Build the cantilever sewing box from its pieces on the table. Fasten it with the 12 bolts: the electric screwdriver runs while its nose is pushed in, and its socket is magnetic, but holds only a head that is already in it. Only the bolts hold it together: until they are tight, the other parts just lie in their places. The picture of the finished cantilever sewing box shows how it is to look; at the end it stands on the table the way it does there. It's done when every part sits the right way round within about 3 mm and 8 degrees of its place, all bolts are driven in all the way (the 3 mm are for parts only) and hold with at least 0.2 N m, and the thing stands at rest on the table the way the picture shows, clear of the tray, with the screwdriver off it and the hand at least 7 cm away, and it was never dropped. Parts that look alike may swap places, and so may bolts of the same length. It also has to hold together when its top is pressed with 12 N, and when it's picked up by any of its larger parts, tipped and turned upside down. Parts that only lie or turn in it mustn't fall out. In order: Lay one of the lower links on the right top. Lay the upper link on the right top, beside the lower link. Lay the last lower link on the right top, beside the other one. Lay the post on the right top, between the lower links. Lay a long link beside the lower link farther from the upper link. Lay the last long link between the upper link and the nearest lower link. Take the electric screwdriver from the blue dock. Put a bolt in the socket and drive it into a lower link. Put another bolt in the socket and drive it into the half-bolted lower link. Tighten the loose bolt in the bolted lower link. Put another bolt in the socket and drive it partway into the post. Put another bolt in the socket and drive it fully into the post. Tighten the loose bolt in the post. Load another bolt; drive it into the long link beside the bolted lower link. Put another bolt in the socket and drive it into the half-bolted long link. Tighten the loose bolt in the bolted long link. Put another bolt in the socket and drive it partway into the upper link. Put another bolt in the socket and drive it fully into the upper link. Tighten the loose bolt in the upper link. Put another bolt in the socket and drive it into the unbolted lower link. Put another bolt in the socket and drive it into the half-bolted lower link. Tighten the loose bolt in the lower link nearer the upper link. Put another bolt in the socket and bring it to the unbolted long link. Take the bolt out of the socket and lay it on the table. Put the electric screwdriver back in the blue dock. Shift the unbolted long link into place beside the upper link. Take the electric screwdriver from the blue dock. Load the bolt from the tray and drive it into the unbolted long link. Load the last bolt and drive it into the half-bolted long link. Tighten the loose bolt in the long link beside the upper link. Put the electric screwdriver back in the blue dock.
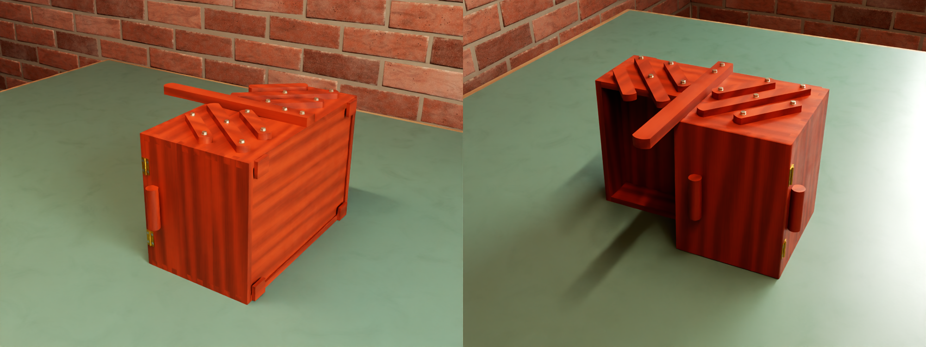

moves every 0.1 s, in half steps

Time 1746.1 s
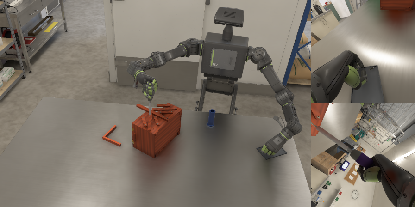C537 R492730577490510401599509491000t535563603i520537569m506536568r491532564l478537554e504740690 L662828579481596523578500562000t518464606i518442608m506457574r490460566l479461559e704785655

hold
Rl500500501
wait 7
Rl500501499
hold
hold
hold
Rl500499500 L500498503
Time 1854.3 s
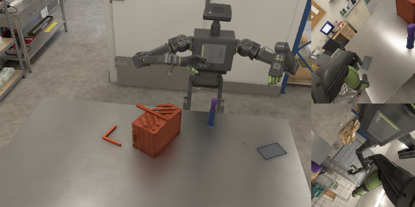C537 R573745670579511440560508580096t515488623i521606624m504606625r488606622l472605602e474763728 L670754644500600500538500593019t516477607i517430608m506456574r490460566l479461560e723757701

hold
hold
hold
hold
hold
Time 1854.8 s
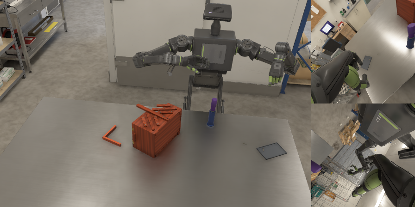C537 R573744670579511440560508580096t515488623i521606624m504606625r488607622l472605602e474763728 L671754644500600500538500593019t516477607i517430608m506456574r490460566l479461560e723757702

hold
hold
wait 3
R498504501
R499516498498500501500
R501532494500500503500
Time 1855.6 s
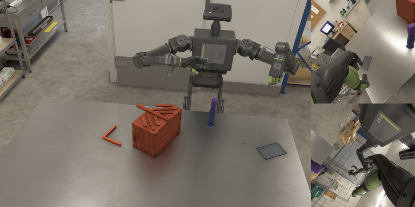C537 R573746670579511440560509580096t515488623i521606624m504606625r488607622l472605602e474763728 L671754644500600500538500593019t516477607i517430608m506456574r490460566l479461560e723757702

R500550490499500506500
R500566487499500508500
R500578484499500508500
R500584482499500508500
R505584481499500508500
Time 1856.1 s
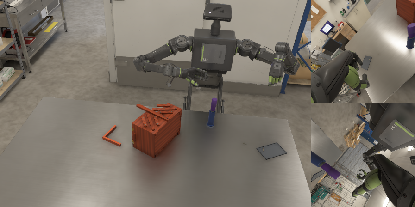C537 R573768665578516440559513580096t515488623i521606624m504606625r488606622l472605602e476769729 L671754644500600500538500593019t516477607i517430608m506456574r490460566l479461560e723757702

R512578477499500508500
R521566475
R528554471500500503500
R535540471
R538530471
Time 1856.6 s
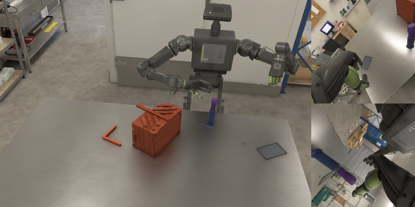C537 R581783657578519440558516580096t515488623i521606624m504606625r488607622l472605602e482777723 L671754644500600500538500593019t516477607i517430608m506456574r490460566l479461560e723757702

R534522475
R527518480
R518514485
R511508491
R503502497
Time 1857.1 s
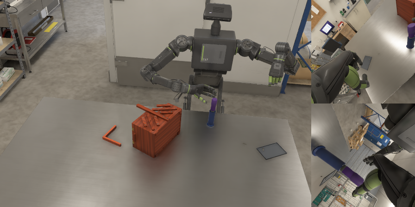C537 R587788652578519440558516580096t515488623i521606624m504606625r488607622l472605602e488781717 L671754644500600500538500593019t516477607i517430608m506456574r490460566l479461560e723757702

R501498502
hold
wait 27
R503500497
R510502490
R519504479
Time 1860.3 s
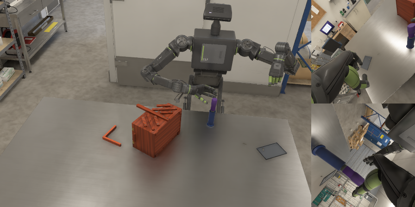C537 R588788651578519440558516580096t515488623i521606624m504606625r488607622l472605602e489782715 L671754644500600500538500593019t516477607i517430608m506456574r490460566l479461560e723757702

R524506470
R532508463
R535510458
R537510457
R535510461
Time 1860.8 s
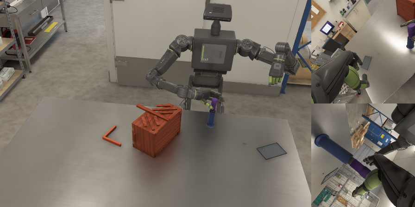C537 R596791641578519440558515580096t515488623i521606624m504606625r488607622l472605602e499784705 L671754644500600500538500593019t516477607i517430608m506456574r490460566l479461560e723757702

R527506473
R517504483
R511500491
R507500496
hold
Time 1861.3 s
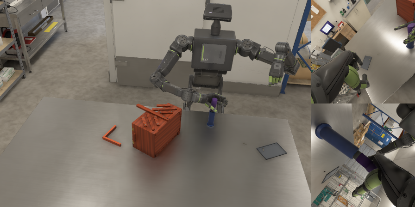C537 R602792635578519440558516580096t515488623i521606624m504606625r488607622l472605602e505784701 L671754644500600500538500593019t516477607i517430608m506456574r490460566l479461560e723757702

hold
hold
R498498501
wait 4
Rt501502501i500493502m500499500
Rt507517504i500463501m500479499r500491501l500498501
Rt513541501i499437479m501446480r500457495l502477507
Rt516562489i499442448m501438454r502435468l505445497
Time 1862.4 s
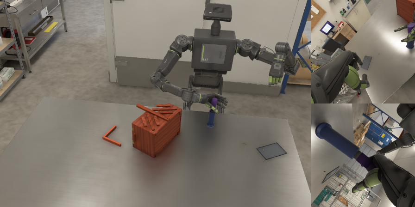C537 R602793635578519440558516580056t521504627i522569624m504582623r488592623l472599605e505784701 L671754644500600500538500593019t516477607i517430608m506456574r490460566l479461560e723757702

Rt511556480i498474441m501458443r503442444l507435468
Rt506533482i500499461m501485462r502473444l505458447
Rt503516488i501505484l501486456
Rt502508492i501506486m500500490r500502486l499502481
Rt501506494i501508487m500501489r500503487l500501496
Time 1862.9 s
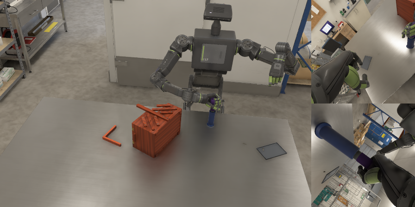C537 R603793635577519440558516580000t534557608i520537574m506538575r490534571l477537557e505784701 L671754644500600500538500593019t516477607i517430608m506456574r490460566l479461560e723757702

R496496501500500500500t499505496i501509487m500501488r500504486l500501497
Rt500503498i501510486m500502487r500505485l501501497
Ri501511485m500503487r500506484l501501496
Rt500503498m500504486r499507484l501501497
R497494500i501511485m500505485r499508485l501501498
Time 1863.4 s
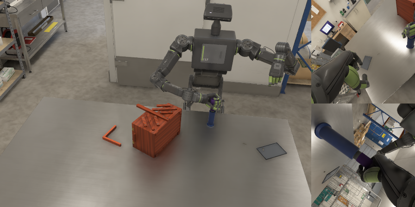C537 R603793635577519439558516580000t535559605i520536573m505537573r491533569l478538554e505784701 L671754644500600500538500593019t516477607i517430608m506456574r490460566l479461560e723757702

R500492500i501511485m500505485r499509484
R507486499m500506484
R514476499r499509483
R514452499m500506484l501500500
R510428500r499509483
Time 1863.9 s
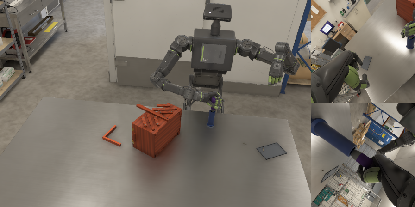C537 R604788634577520439558516580000t535559605i520535571m505536572r491533568l478538553e505782698 L671754644500600500538500593019t516477607i517430608m506456574r490460566l479461560e723757702

R504416502m500506483r499509482l501500501
R500414503i501512486
R500414503
R498414501r500509481
R494410505m500506483l502500501
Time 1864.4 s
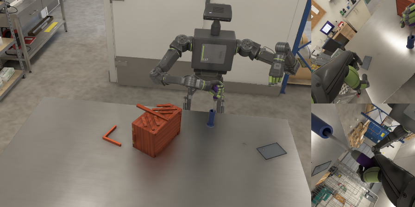C537 R605767634577520440558516580000t535559605i520534571m505535572r490533568l478538554e504771693 L671754644500600500538500593019t516477607i517430608m506456574r490460566l479461560e723757702

R490406510
R483406514r500509481
R479408515m500506483
R479414515r500509480
R482422515
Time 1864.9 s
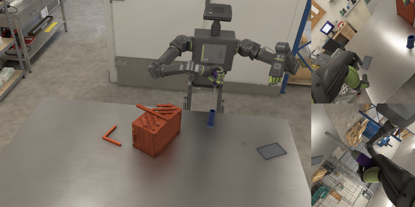C537 R602745637577519439558516580000t535559605i520534571m505535571r491532567l478537554e501759691 L671754644500600500538500593019t516477607i517430608m506456574r490460566l479461560e723757702

R487438513i500513486m500507482l502501501
R492456509
R494474505
Ri501513487r499510480l501501502
hold
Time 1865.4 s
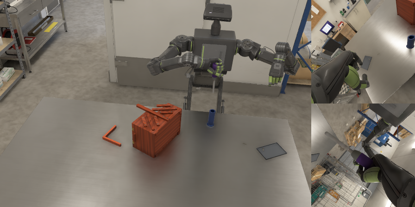C537 R599733638577519439558516580000t535559605i519534571m505535571r491532567l478538554e500753690 L671754644500600500538500593019t516477607i517430608m506456574r490460566l479461560e723757702

hold
Rl502501501
hold
R498498504501500502500
Rr500510479
Rl502500501
R497496503
Ri501513488
hold
Rr499511481
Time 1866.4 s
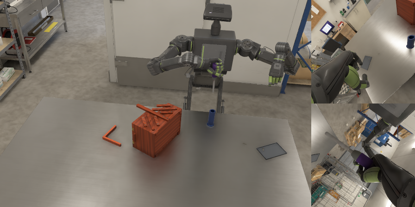C537 R599733639577519439558516580000t535559605i519534571m505535571r491530566l478538555e500753690 L671754644500600500538500593019t516477607i517430608m506456574r490460566l479461560e723757702

hold
hold
hold
hold
Rl502500502
Rr500511482
hold
hold
hold
hold
hold
Rr499511483l501500502
hold
Ri502513488l502500501
hold
Rr499511483
hold
Rm501507482
hold
Rl501501500
Ri501513488
hold
hold
hold
Rm500507482
hold
hold
hold
hold
Rl501500500
Rr499512484
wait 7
Rl501499500
hold
Ri501514488
Rr499511483
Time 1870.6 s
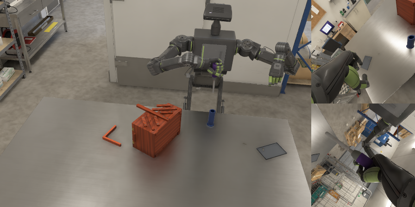C537 R599733639577519440558516580000t535559605i520535571m506535571r491531567l478537554e500753690 L671754644500600500538500593019t516477607i517430608m506456574r490460566l479461560e723757702

hold
Rl501501500
hold
hold
hold
B503499502
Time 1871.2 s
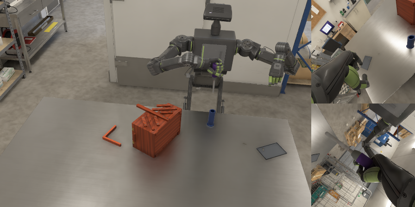C537 R599733639577519440558516580000t535560605i519535571m505535571r491531567l478538554e500753690 L671754644500600500538500593019t516477607i517430608m506456574r490460566l479461560e723757702

B513495507
B527490513
B536486518
Ri501513488 B536486518
B529488515
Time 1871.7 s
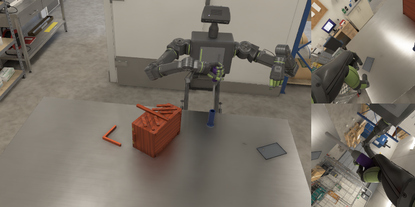C537 R598734625580519443555516582000t535560605i519535571m505535571r491531567l478538554e497753672 L669754634500600500533500594019t516477607i517430608m506456574r490460566l479461560e719757694

B515494508
hold
hold
hold
hold
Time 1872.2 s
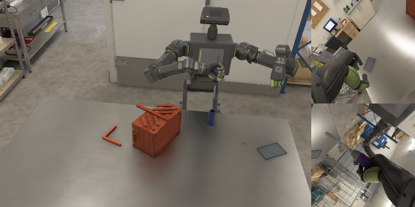C537 R599732624581519444553517583000t535560605i519535571m505535571r491531567l478538554e496753668 L670754634500600499532501595019t516477607i517430608m506456574r490460566l479461560e718757694

hold
Rr499511482
hold
hold
hold
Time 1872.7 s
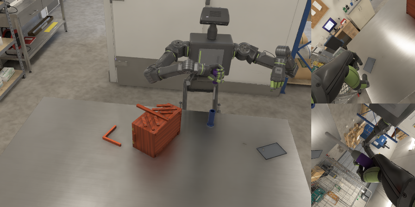C537 R598733622581519445553516583000t535560605i519535571m505535571r491531566l478538554e496753667 L669754632500600500532500595019t516477607i517430608m506456574r490460566l479461560e718757693

hold
hold
Rm500506481
hold
hold
